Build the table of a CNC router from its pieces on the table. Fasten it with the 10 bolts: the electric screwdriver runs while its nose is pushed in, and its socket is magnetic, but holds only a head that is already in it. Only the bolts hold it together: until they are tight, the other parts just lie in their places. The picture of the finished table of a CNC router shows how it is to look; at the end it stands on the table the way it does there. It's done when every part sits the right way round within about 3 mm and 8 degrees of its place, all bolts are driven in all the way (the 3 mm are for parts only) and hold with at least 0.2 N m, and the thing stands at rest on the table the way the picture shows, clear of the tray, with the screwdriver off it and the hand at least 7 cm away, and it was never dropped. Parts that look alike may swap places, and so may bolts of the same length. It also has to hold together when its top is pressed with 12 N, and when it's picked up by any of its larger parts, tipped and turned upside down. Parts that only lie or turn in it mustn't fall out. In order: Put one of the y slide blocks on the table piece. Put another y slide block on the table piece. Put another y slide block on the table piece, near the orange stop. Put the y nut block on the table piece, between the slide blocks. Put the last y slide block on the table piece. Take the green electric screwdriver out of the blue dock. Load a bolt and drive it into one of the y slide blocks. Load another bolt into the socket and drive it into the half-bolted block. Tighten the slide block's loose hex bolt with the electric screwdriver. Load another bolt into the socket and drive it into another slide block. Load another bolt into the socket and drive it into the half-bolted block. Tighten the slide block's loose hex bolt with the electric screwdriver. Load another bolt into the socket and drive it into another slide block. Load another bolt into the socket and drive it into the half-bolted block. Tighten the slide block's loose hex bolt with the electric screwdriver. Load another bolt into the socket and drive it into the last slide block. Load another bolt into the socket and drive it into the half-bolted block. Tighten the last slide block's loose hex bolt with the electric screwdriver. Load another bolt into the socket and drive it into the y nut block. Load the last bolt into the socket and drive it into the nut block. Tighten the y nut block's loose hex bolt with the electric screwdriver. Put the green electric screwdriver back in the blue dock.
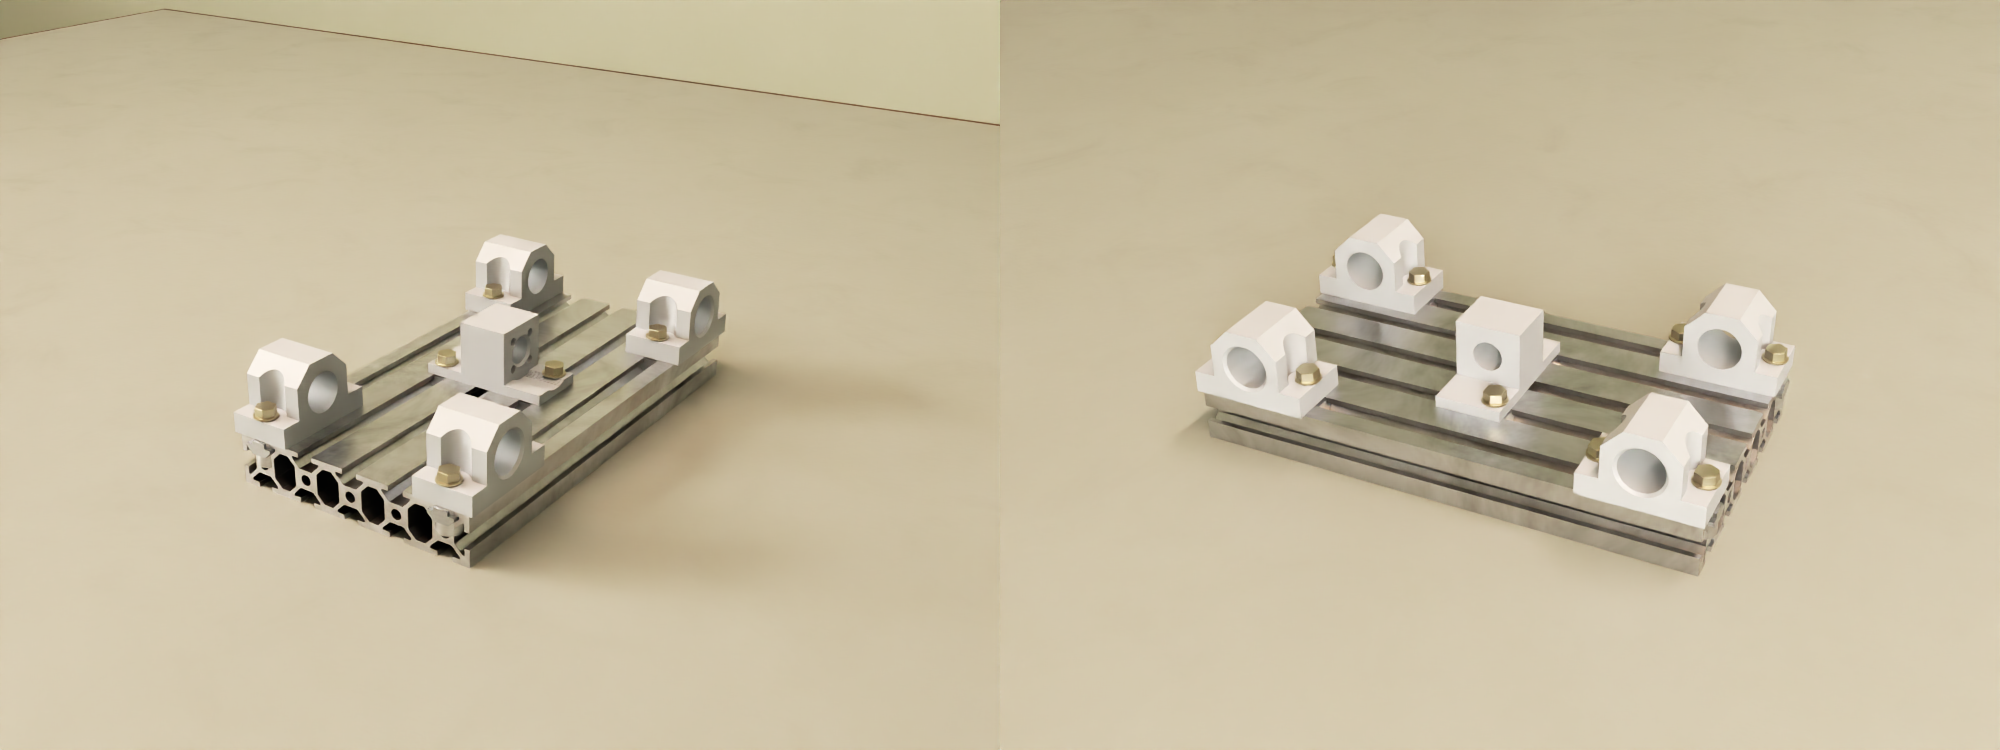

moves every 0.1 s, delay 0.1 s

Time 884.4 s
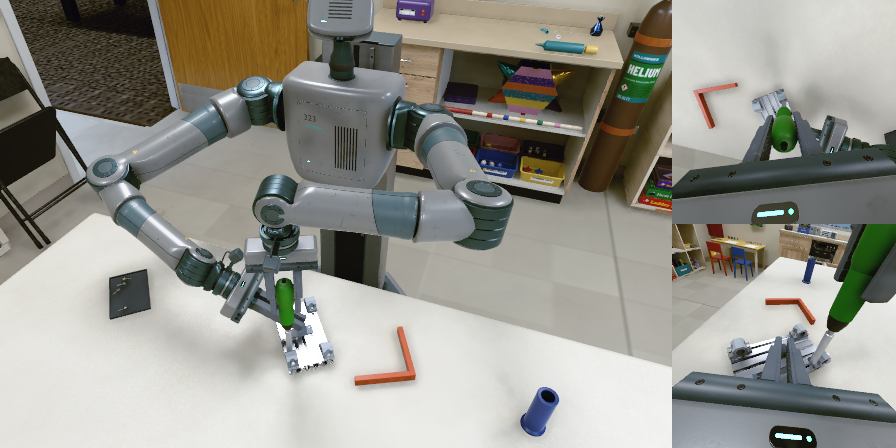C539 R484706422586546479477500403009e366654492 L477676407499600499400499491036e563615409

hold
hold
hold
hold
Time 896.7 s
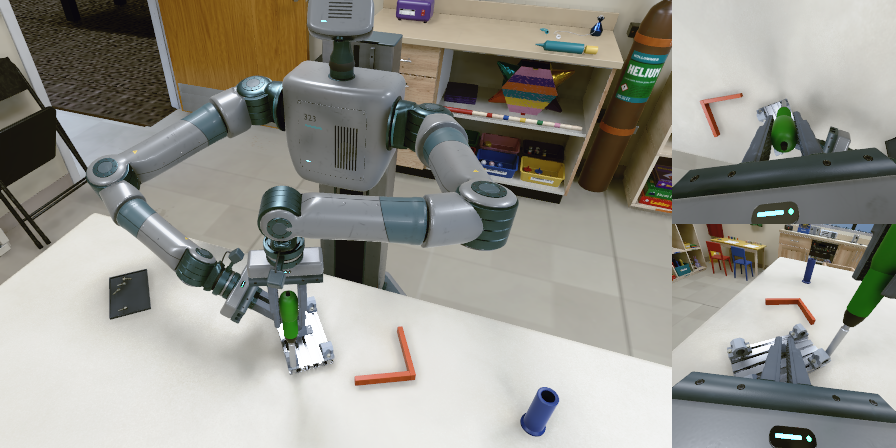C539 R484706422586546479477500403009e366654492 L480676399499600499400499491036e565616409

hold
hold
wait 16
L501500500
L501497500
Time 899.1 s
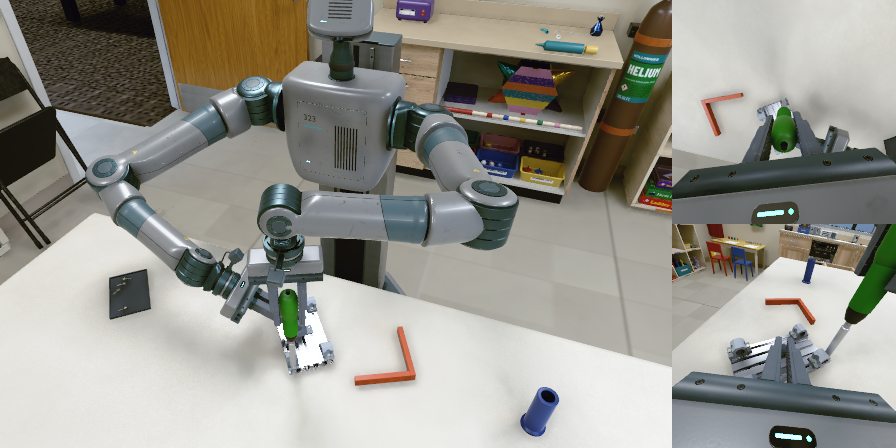C539 R484706422586546479477500403009e366654492 L480671399499600499400499491036e565614409

R501504502 L500465502
L501471501
R501499502 L501481501
R500492502
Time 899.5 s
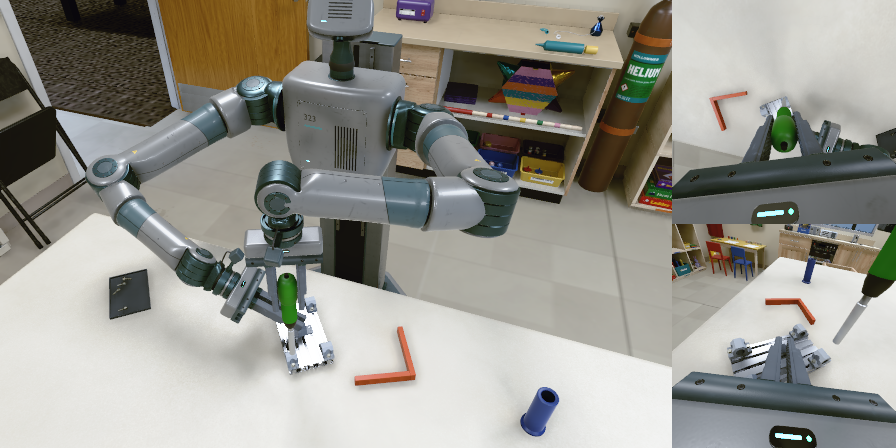C539 R485706422586547480477500403009e366654492 L480663399499600499400499491036e564609410

R499480502
R496468502500500502500
R486470504499499505500
R474481506498498509500
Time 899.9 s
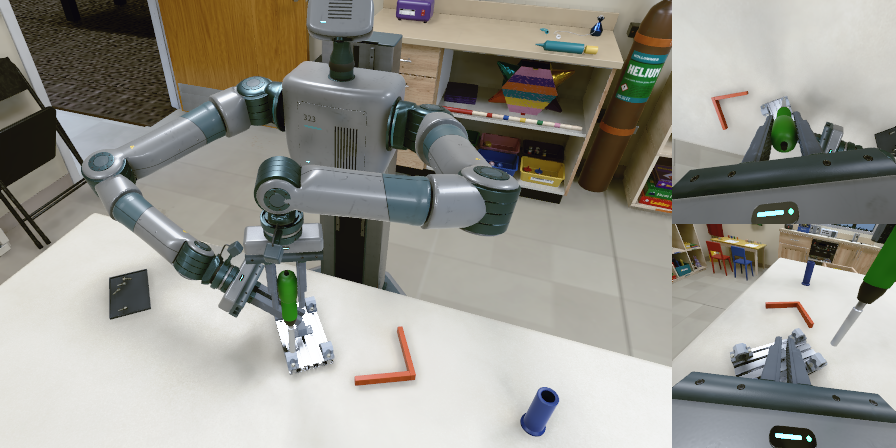C539 R482698422585549480477499403009e364647492 L480663399499600499400499491036e564608410

R458494508497496513500 L500498501
R444502509496495516500
R435506511496494518500
R430508512496493520500
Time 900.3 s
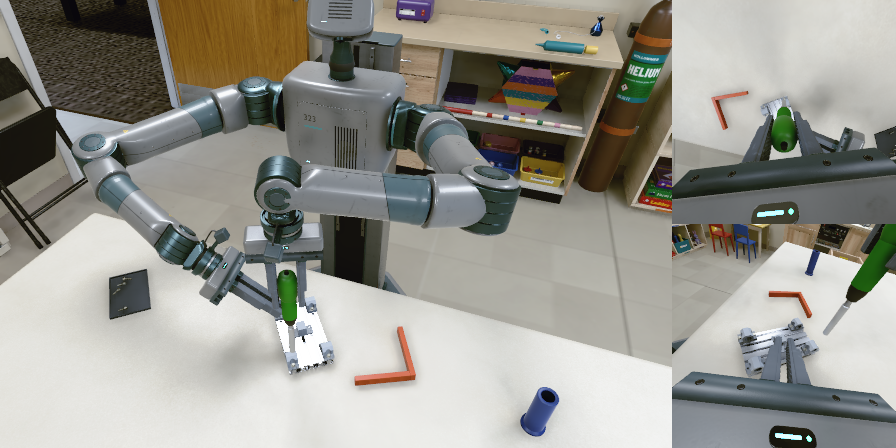C539 R465698425576562481483491402009e359638498 L480663399499600499400499491036e564608410

R429509514496492521500
R429510514497492521500e487477522
R430510514497491521500
R430509514498491521500
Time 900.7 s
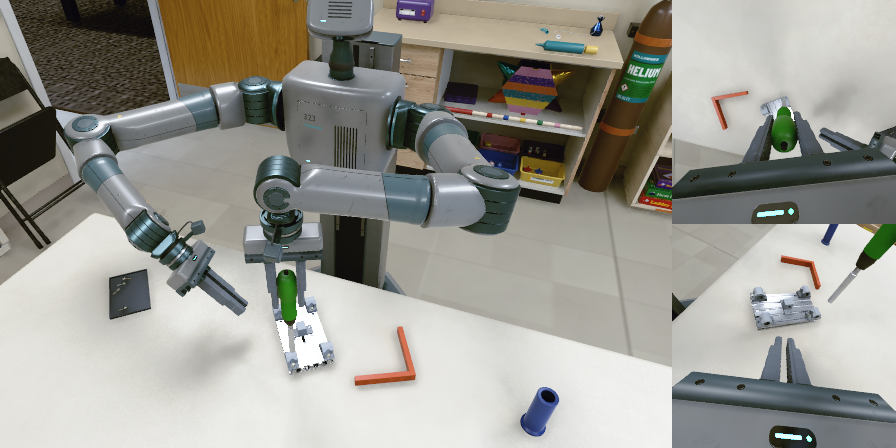C539 R445701428564575484493485401009e353631507 L480662399499600499400499491036e564607410

R428509513498491521500
R427508512499491521500
R426506511499490521500e494484514
R426506513500490521500
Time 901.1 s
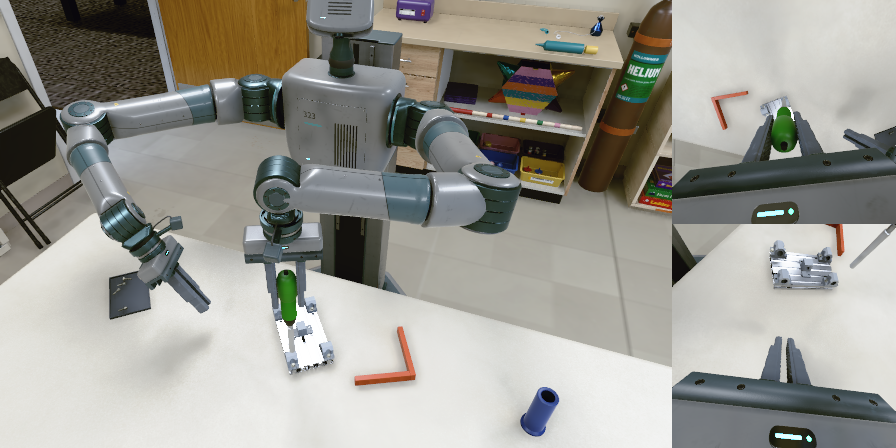C539 R418704433545589489508483402009e350626514 L480663399499600499400499491036e564607410

R427506512500490521500
R428507512501489520500
R428506511502489520500e499490507
R428506512502489520500
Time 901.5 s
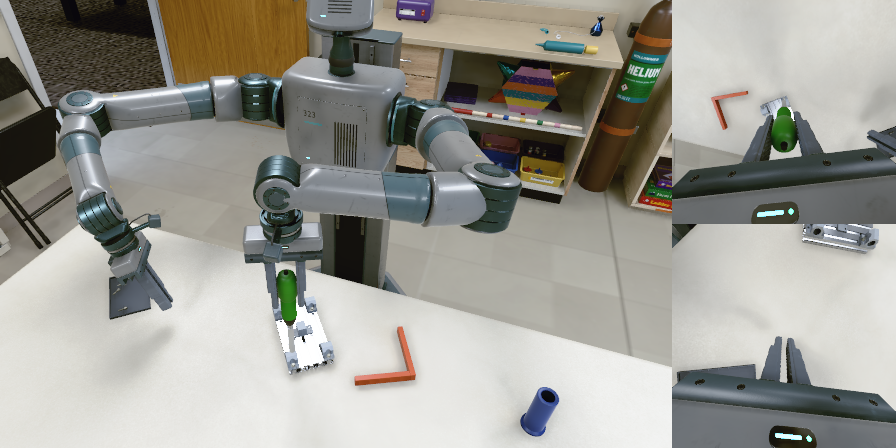C539 R395707436526596493523487404009e348622518 L480663399499600499400499491036e564607410

R429505511502489520500
R432504511503489520500
R440506511503490517500e501494501
R450508509503492514500 Le498500500
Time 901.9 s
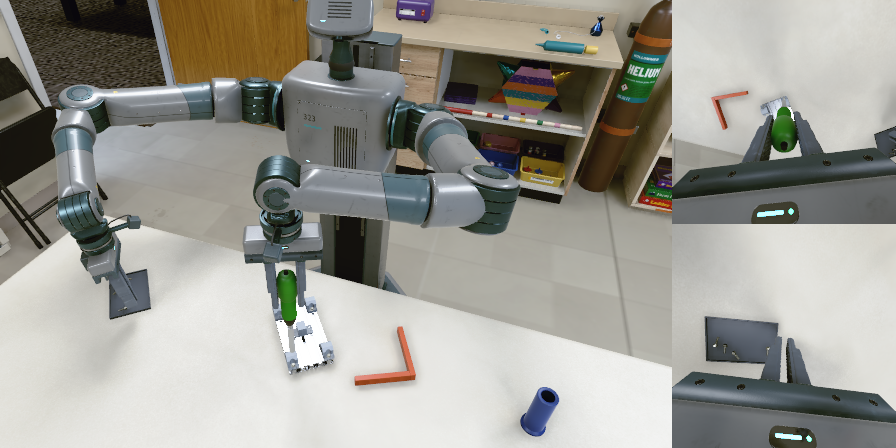C539 R374709440508600498536495407009e348620521 L480663399499600499400499491036e564608410

R465511507502495510500
R480513504501497507500
R491512503
hold
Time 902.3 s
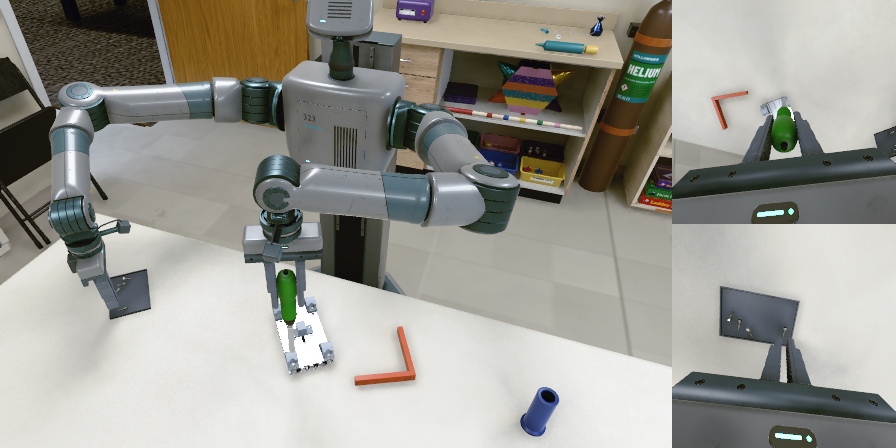C539 R367713441501600499539499408009e348620521 L480663399499600499400499491036e564608410

hold
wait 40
R502499501
R502500501
R503501501
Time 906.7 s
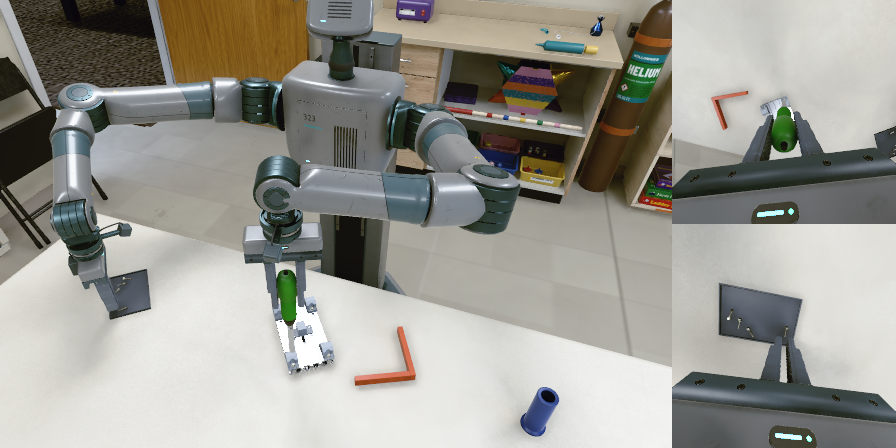C539 R367714441500600499539499408009e348620521 L480663399499600499400499491036e564608410

R503501501500501500500
R503502502
R504503502500502500500
R504503502
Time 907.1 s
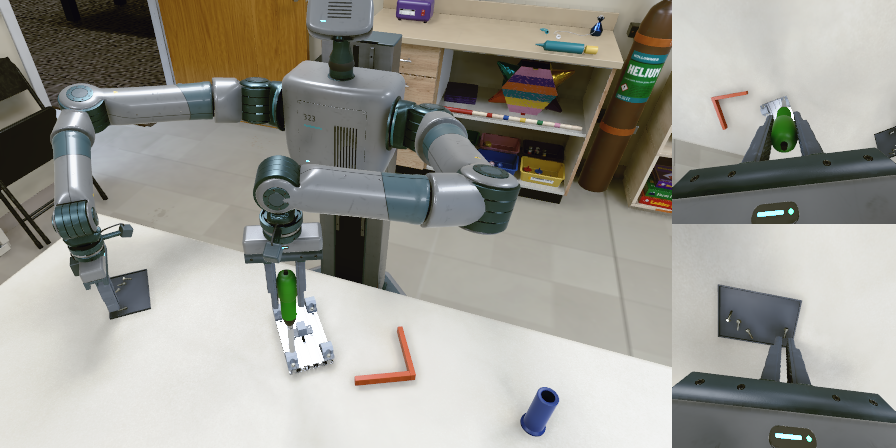C539 R367715441500600499538499408009e348620521 L480663399499600499400499491036e564608410

R504504501500502500500
R503504501
R503504501
R502504501
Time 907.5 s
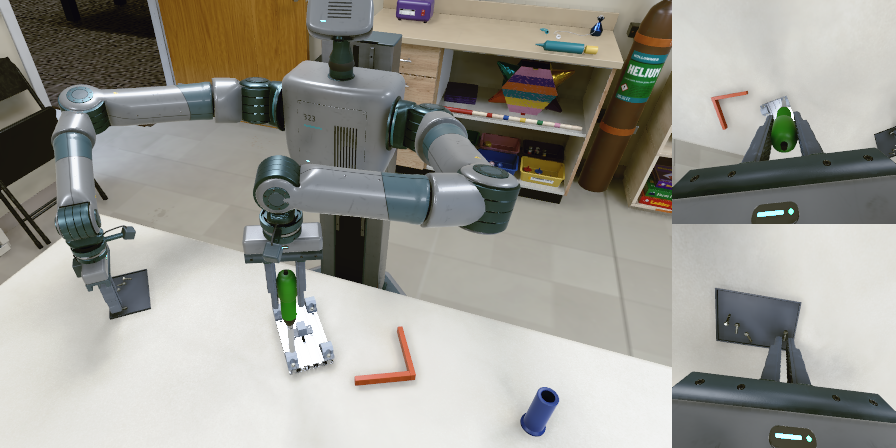C539 R368716441500600500537500407009e348621520 L480663399499600499400499491036e564608410

R502505500
R502505500
R501504500
R501503501
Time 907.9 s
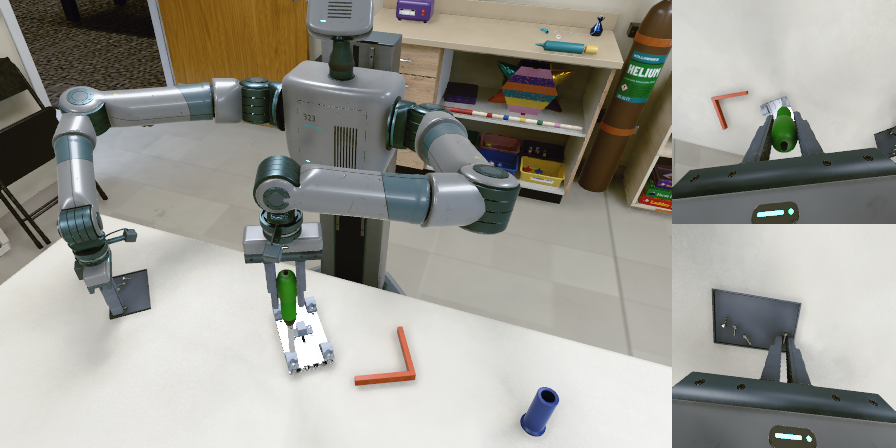C539 R368718441500600500537499407009e348622520 L480663399499600499400499491036e564608410

R501499501
hold
hold
hold
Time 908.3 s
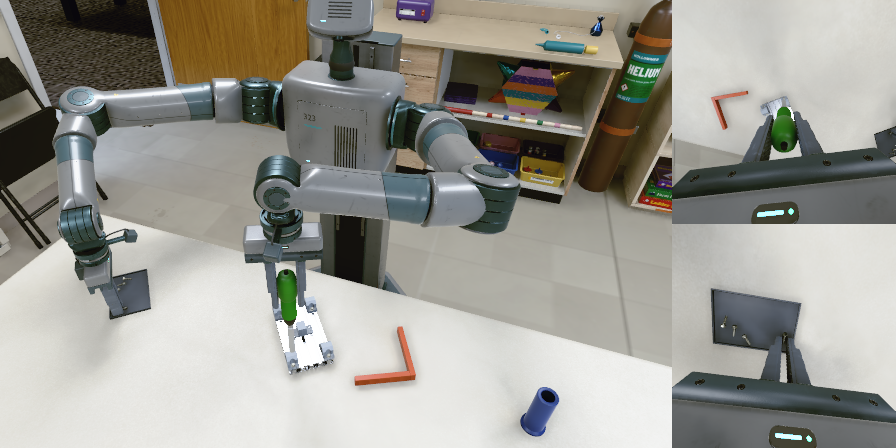C539 R368718441500600499537499407009e348622520 L480663399499600499400499491036e564608410

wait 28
R500495500
R500490500
R497486499
R494485499
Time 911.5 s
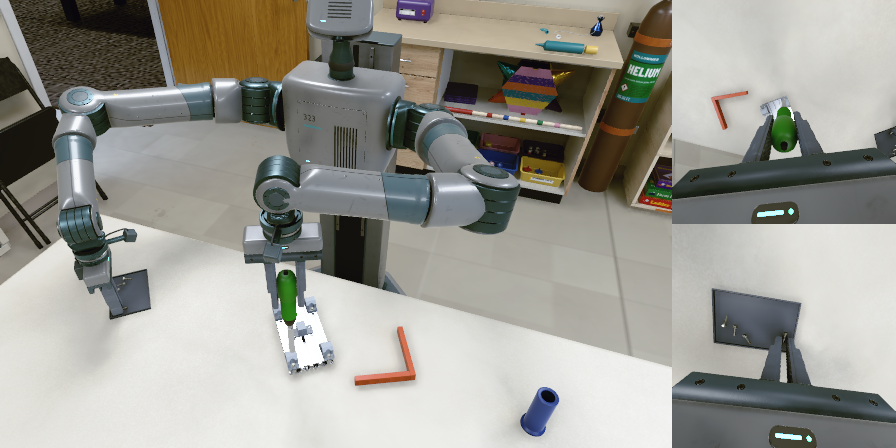C539 R368717441500600500537500407009e348621520 L480663399499600499400499491036e564608410

R494488499
hold
R499496500
hold
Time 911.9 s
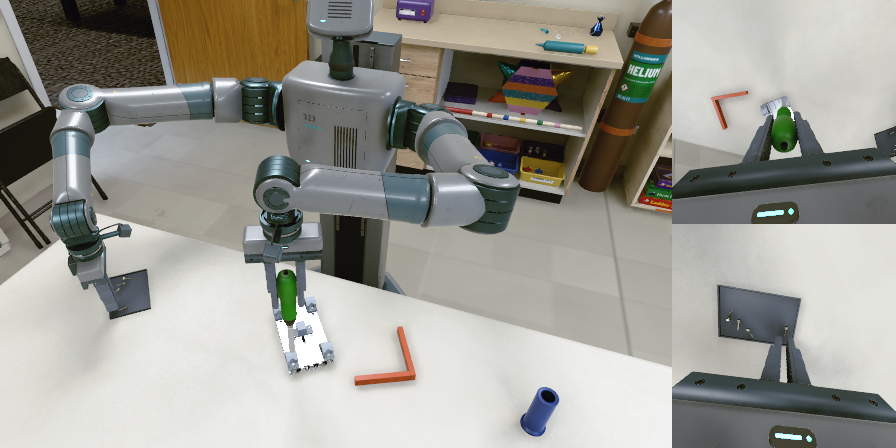C539 R366713441500600500537499407009e348620521 L480663399499600499400499491036e564608410

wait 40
R502499501
R502500501
R503501501
R504502501
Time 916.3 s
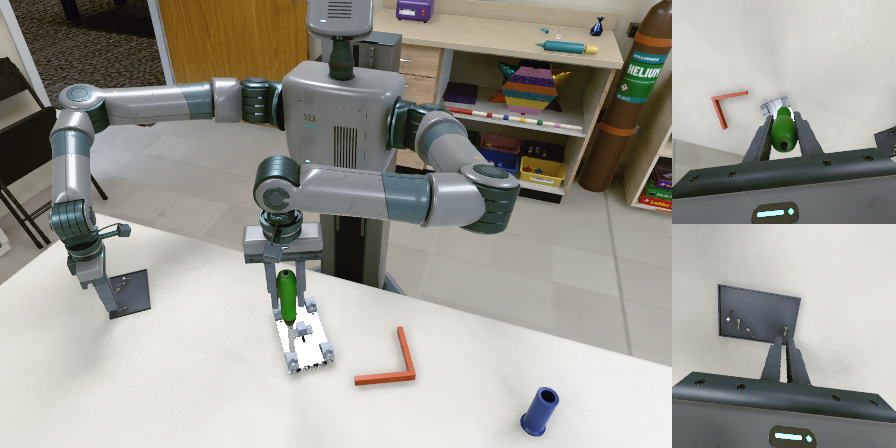C539 R366714441500600500537499407009e348621521 L480663399499600499400499491036e564608410

R505502502
R505502502
R505503502
R504503502500501500500
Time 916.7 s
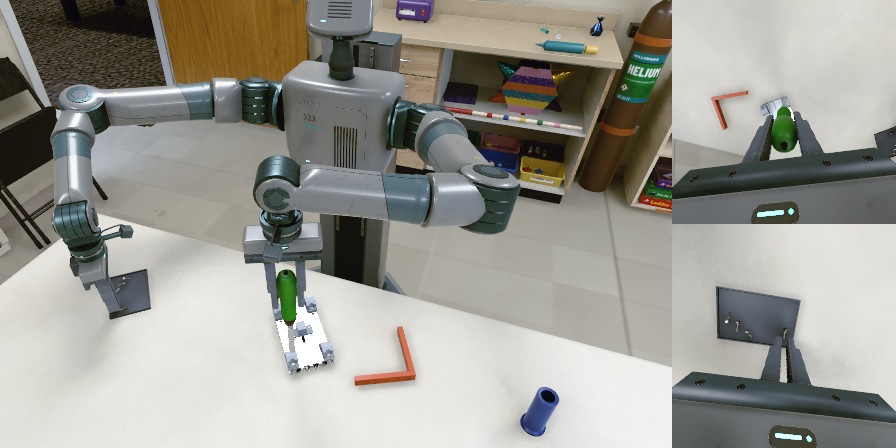C539 R367715441500600500537499407009e348621520 L480663399499600499400499491036e564608410

R504504502
R503504502
R502505501
R501506501
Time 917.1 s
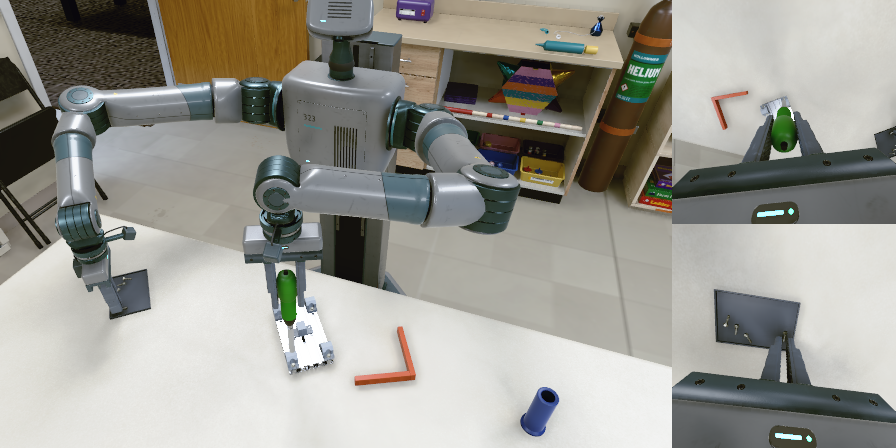C539 R368716441500600500536500407009e348622520 L480663399499600499400499491036e564608410

R501505500
R501505500
hold
R501498501
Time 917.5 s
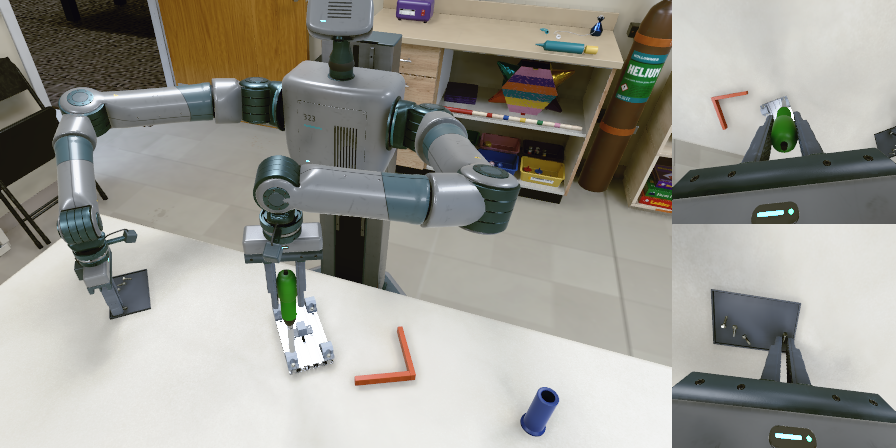C539 R368718441500600500536499407009e348623520 L480662399499600499400499491036e564608410

hold
hold
hold
hold
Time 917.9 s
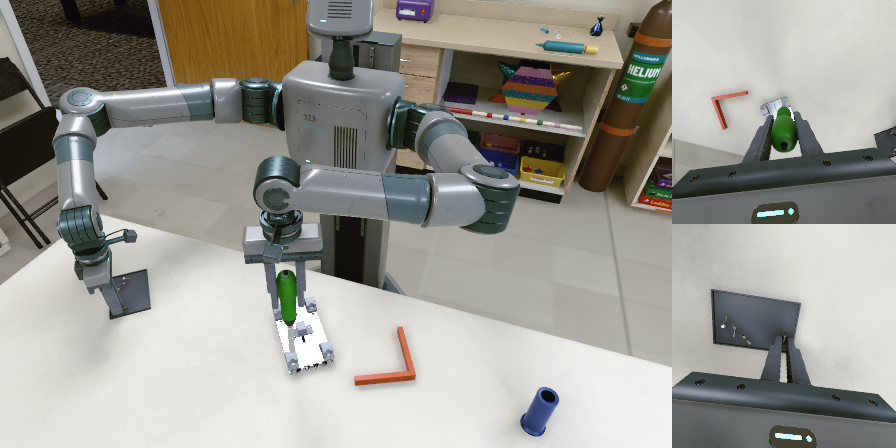C539 R368718441500600500536500407009e348623520 L480663399499600499400499491036e564608410

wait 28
R501495500
R500490500
R497486500
R494486499
R494489499
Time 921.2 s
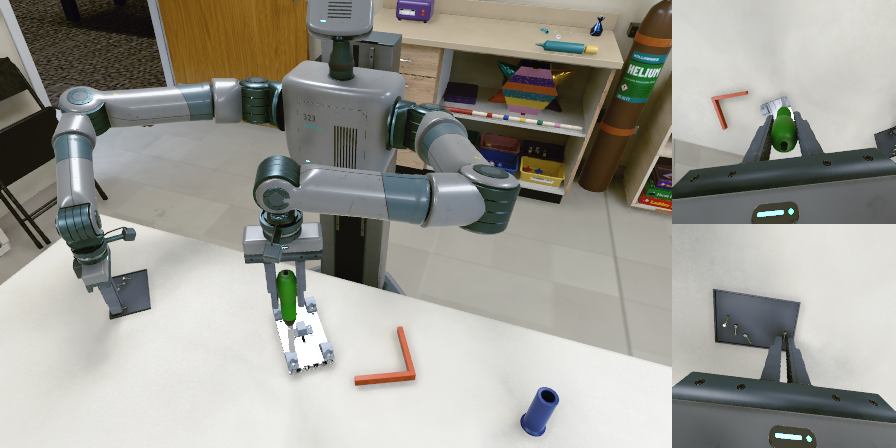C539 R368715441500600500536499407009e348621521 L480663399499600499400499491036e564608410

hold
hold
R501497500
hold
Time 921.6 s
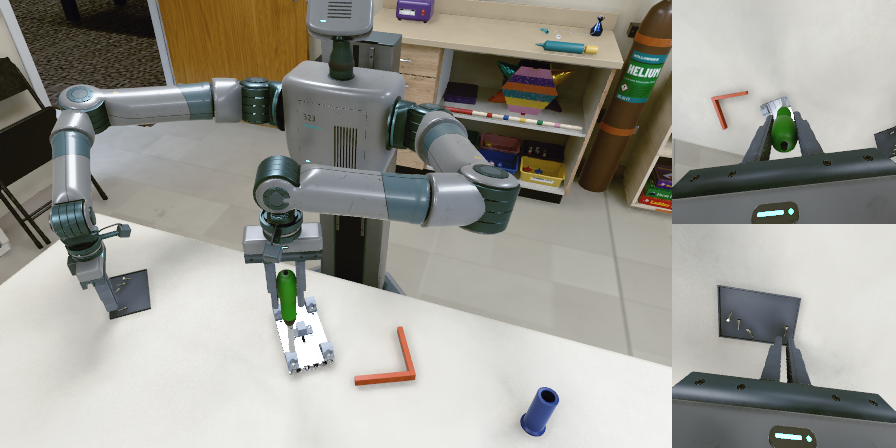C539 R366713441500600500536500407009e348621521 L480663399499600499400499491036e564608410

hold
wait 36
R501499501
R502500501
R502501501
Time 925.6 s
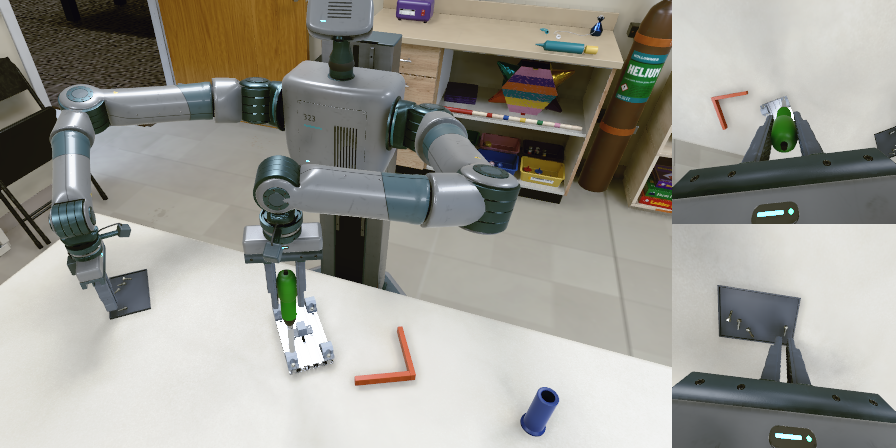C539 R366713441500600500536500407009e348621521 L480663399499600499400499491036e564608410

R503502501
R504503501
R504503502
R504504502
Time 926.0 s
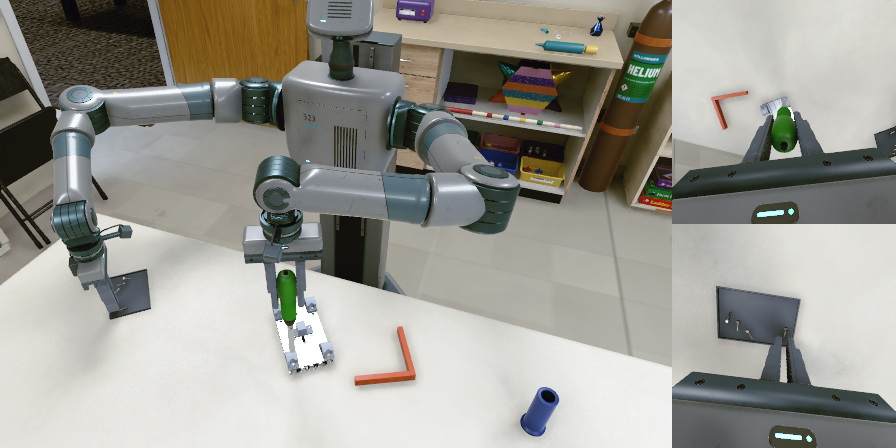C539 R367715441500600500536500407009e348621520 L480663399499600499400499491036e564608410

R504504502
R504504502
R504504502
R503504501
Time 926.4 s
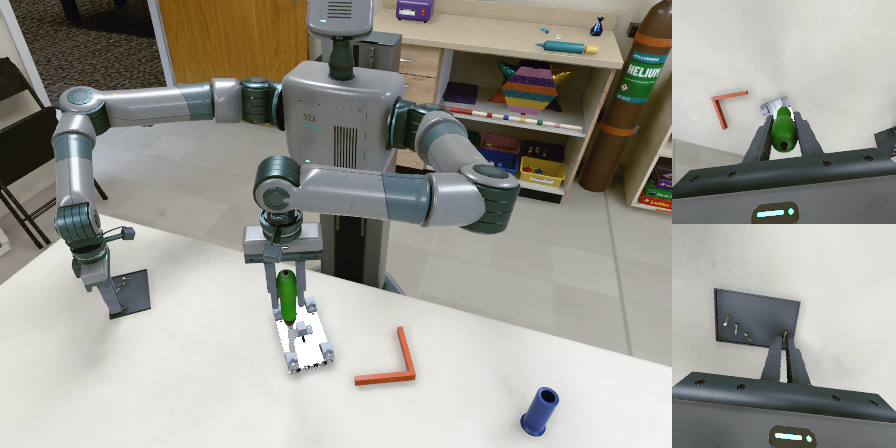C539 R368716441500600500536499407009e348622520 L480663399499600499400499491036e564608410

R502505501
R502504501
R501504501
R501503501
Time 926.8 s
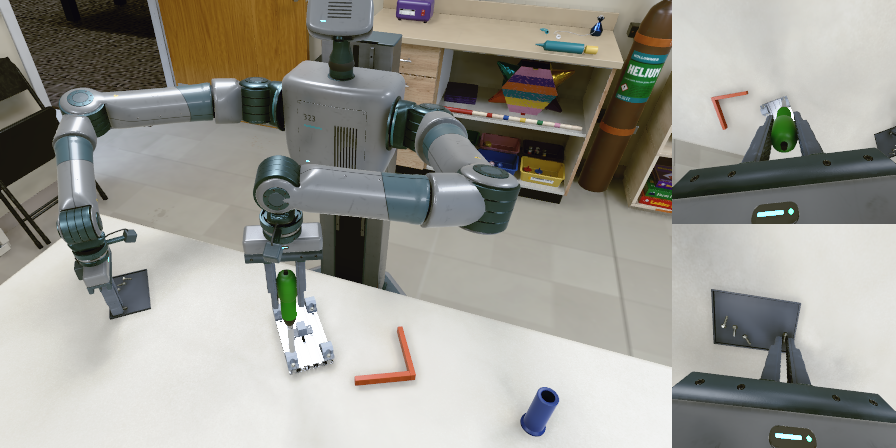C539 R368718441500600500536500407009e348623520 L480663399499600499400499491036e564608410

hold
R501499501
hold
hold
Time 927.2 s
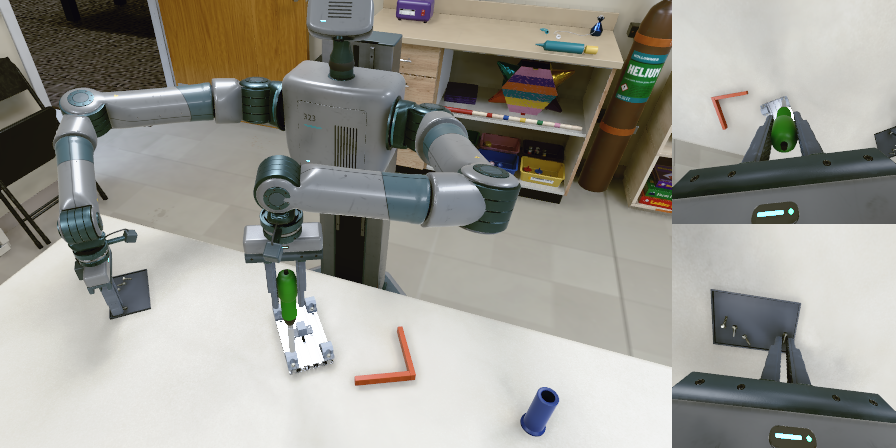C539 R368718441500600499536499407009e348623520 L480663399499600499400499491036e564608410

hold
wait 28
R501495500
R500490500
R497486499
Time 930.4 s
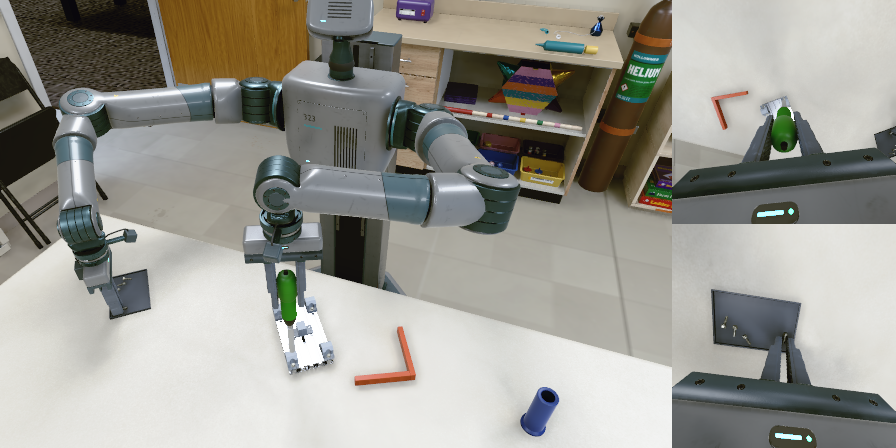C539 R368717441500600500536499407009e348623520 L480663399499600499400499491036e564608410

R494485498
R494488499
hold
hold
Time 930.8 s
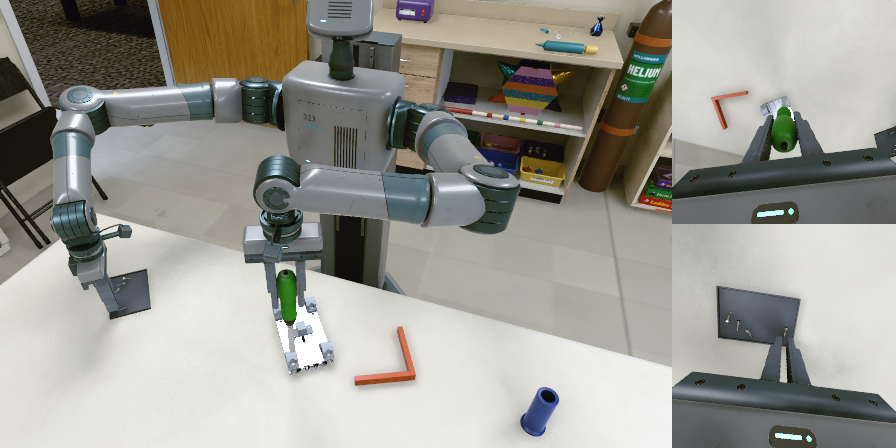C539 R366713441501600500536499407009e348622521 L480663399499600499400499491036e564608410

hold
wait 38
R502500500
R503501501
R504501501
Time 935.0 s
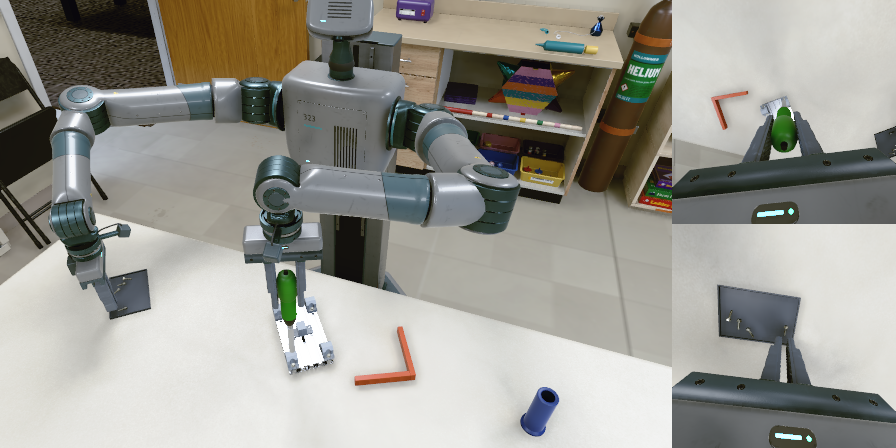C539 R366714441500600500536500407009e348622521 L480663399499600499400499491036e564608410

R504502502
R505502502
R505503502
R505504502
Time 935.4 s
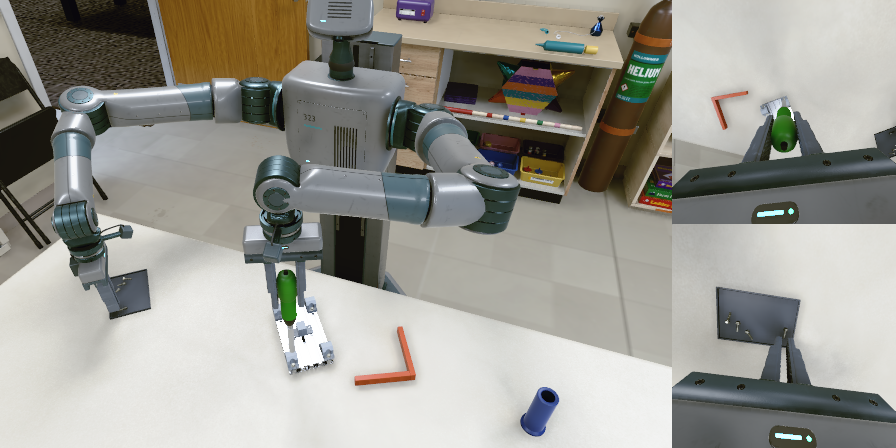C539 R367715441500600500536500407009e348622521 L480663399499600499400499491036e564608410

R505504502500501500500
R504505502
R503505502
R502505501
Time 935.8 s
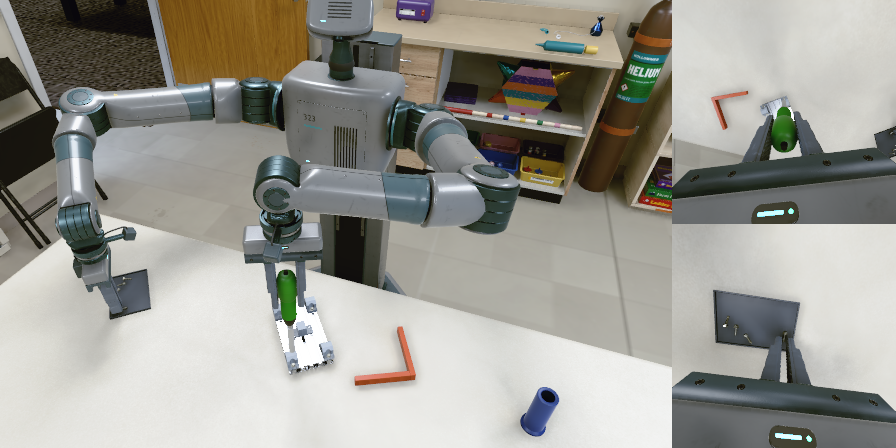C539 R368717441500600500535500406009e348623520 L480663399499600499400499491036e564608410

R502505501
R502504501
R502503501
R501498501
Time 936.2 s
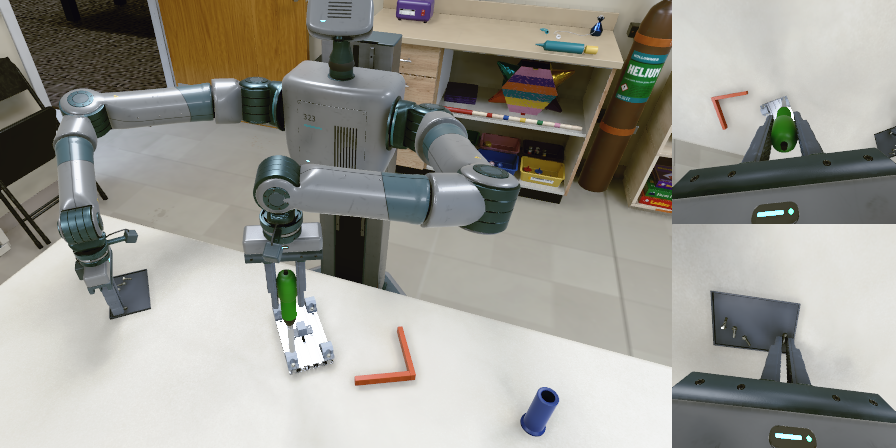C539 R369718441500600500535499406009e348623520 L480663399499600499400499491036e564608410

hold
hold
hold
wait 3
R501499500
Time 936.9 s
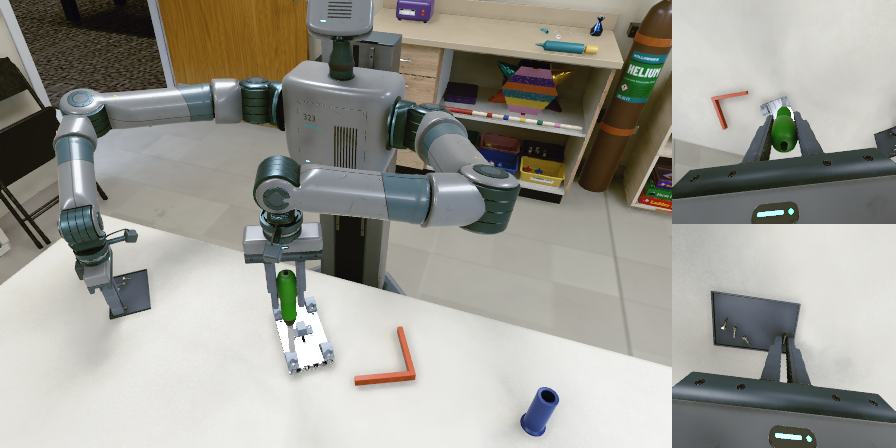C539 R369718441500600500535500406009e348623520 L480663399499600499400499491036e564608410

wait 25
R500496501
R500491501
R497487501
R495485499
R494487499
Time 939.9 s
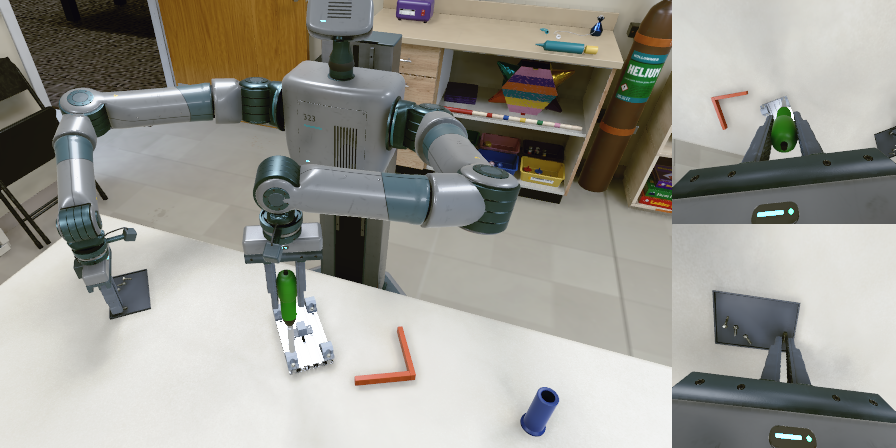C539 R368715441500600500535499406009e347622521 L480663399499600499400499491036e564608410

hold
hold
hold
hold
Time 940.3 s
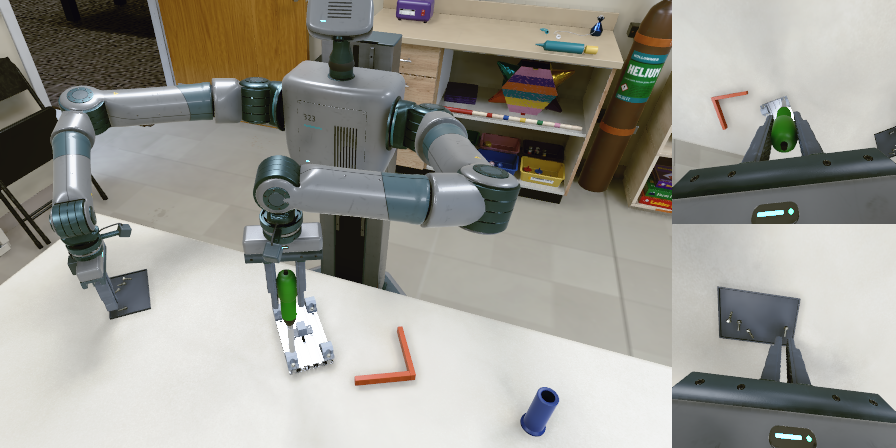C539 R366713441500600500535500406009e347622521 L480663399499600499400499491036e564608410

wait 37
R502500501
R503501501
R503502501
R504503502
R505504502
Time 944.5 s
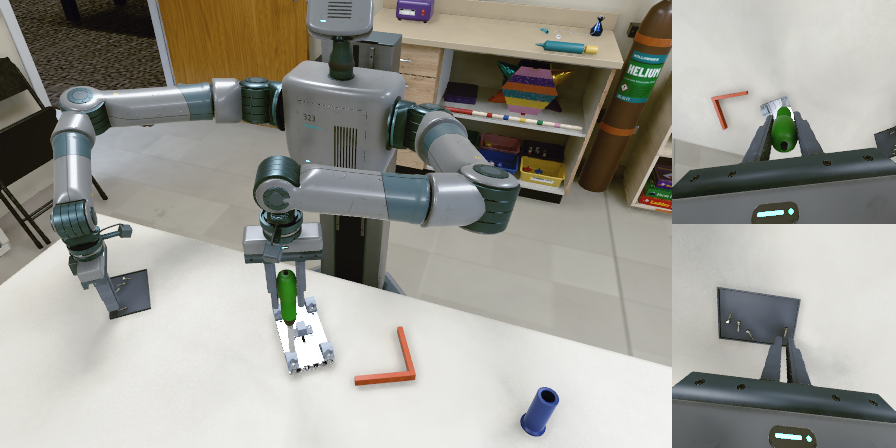C539 R367714441500600500535500406009e347622521 L480663399499600499400499491036e564608410

R505504502
R505505502
R504505502
R503505501
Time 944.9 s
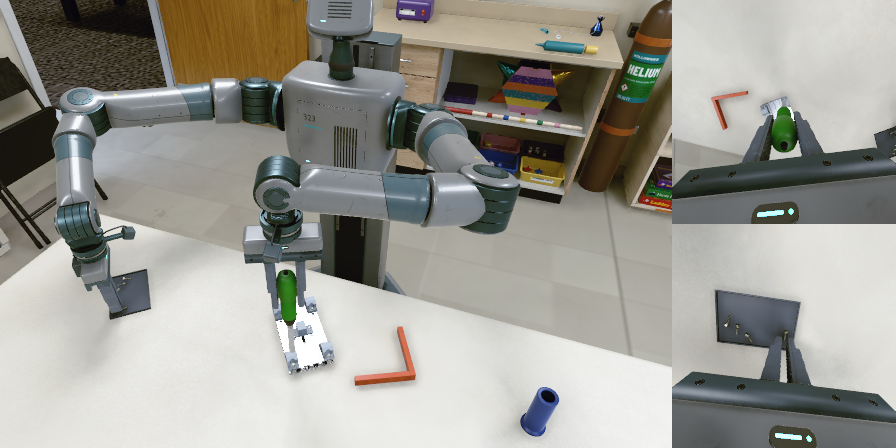C539 R368716442500600500535500406009e347623521 L480663399499600499400499491036e564608410

R503505501
R502505500
R502504500
R501503500
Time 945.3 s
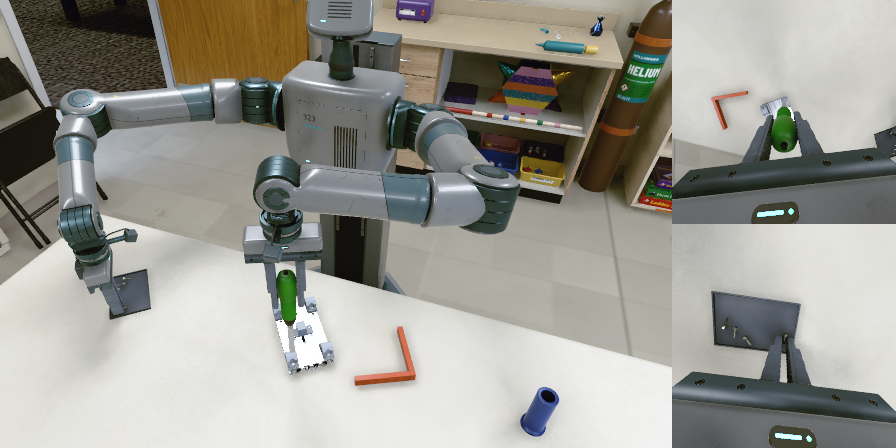C539 R369718442500600500535500406009e348624520 L480663399499600499400499491036e564608410

R500503500
R501499501
hold
hold
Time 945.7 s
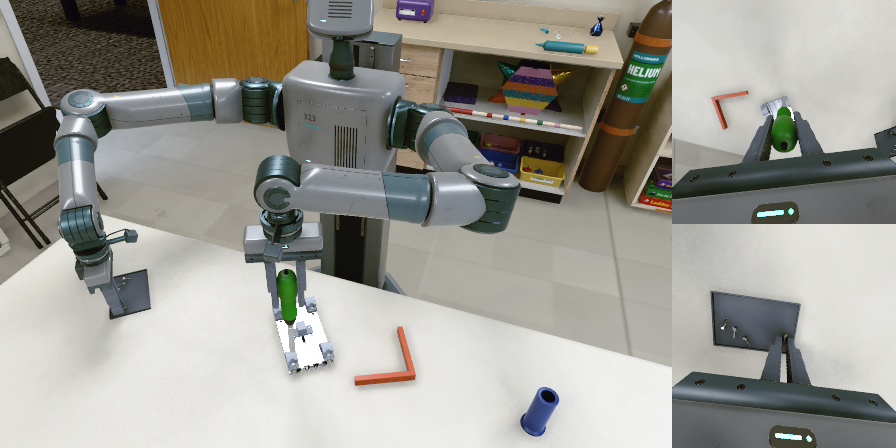C539 R369718442501600500535499406009e348624520 L480663399499600499400499491036e564608410

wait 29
R501498500
R500494500
R499490500
R496486499
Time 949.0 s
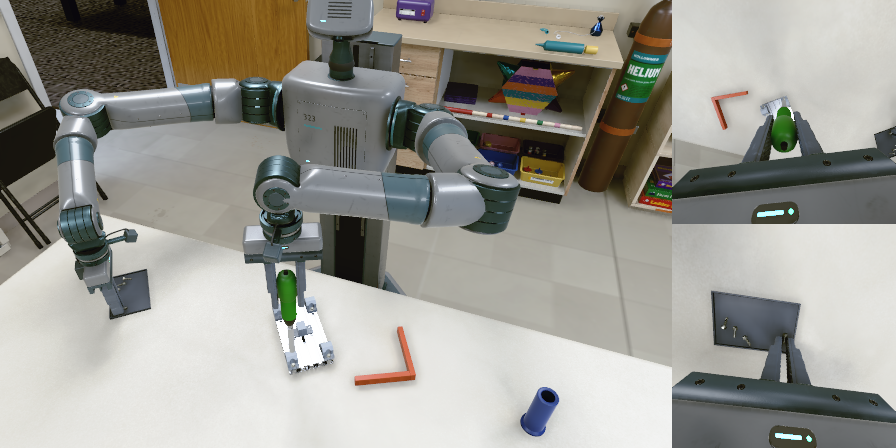C539 R368716441500600500535500406009e347624521 L480663399499600499400499491036e564608410

R494486498
hold
R498494499
hold
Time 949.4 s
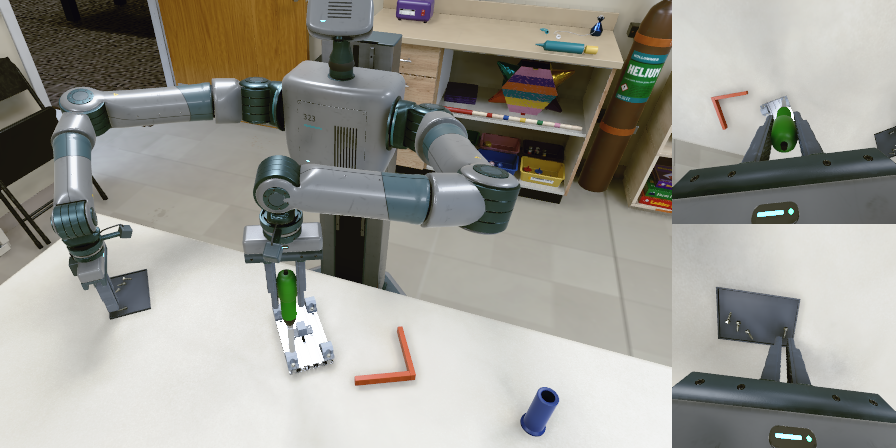C539 R367714441501600500535499406009e347623521 L480663399499600499400499491036e564608410

hold
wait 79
R502500501
R502501502
R503502503
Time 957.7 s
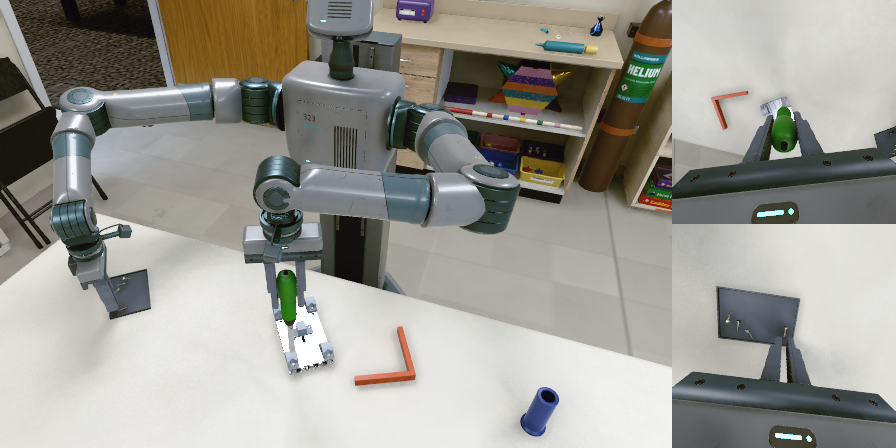C539 R367714441500600500535500406009e347623521 L480663399499600499400499491036e564608410

R503502503
R504502503
R504503503
R504504503
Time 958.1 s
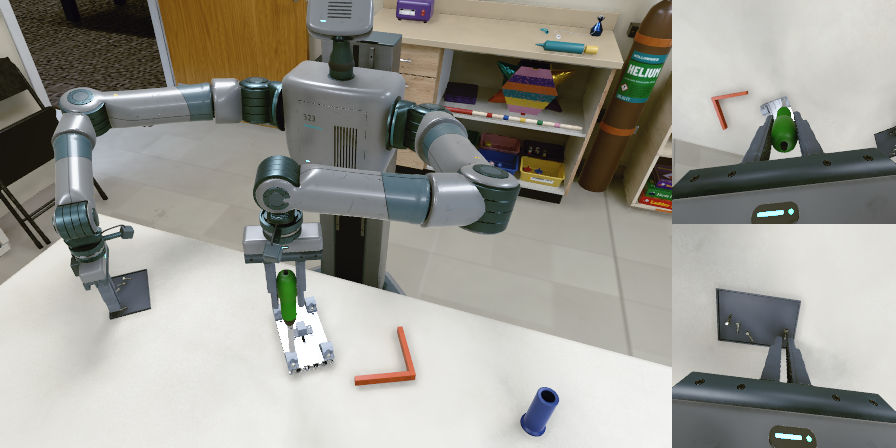C539 R368715442500600500535500406009e347623521 L480663399499600499400499491036e564608410

R503504503
R503505502
R502505502
R502505501
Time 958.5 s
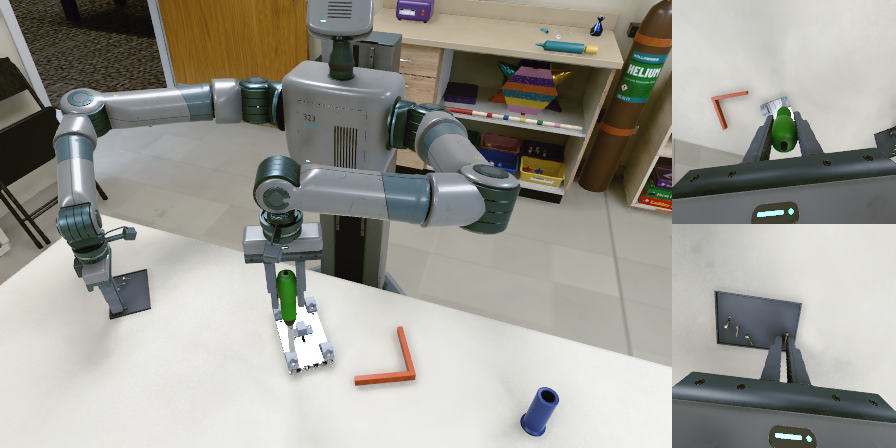C539 R368717442500600500535500406009e347624521 L480663399499600499400499491036e564608410

R501504500
R501504500
hold
hold
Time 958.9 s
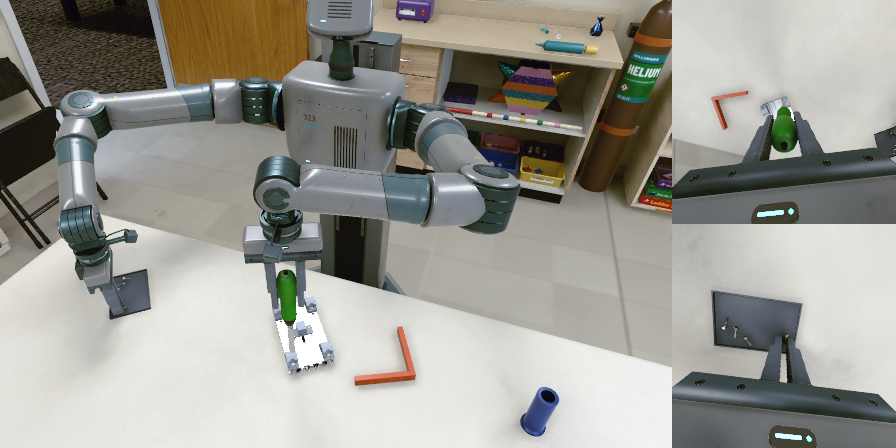C539 R368719442500600500535500406009e347625521 L480663399499600499400499491036e564608410

hold
R501499501500500500490
hold
hold
hold
